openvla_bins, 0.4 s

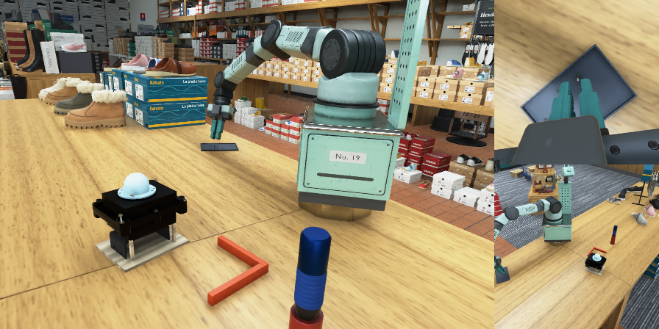R -124 -113 1367, -17 98 -8, -94 -14 32, 12. Camera 389, 4 -95 -32

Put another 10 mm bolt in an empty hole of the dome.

124 143 122 127 127 129 33
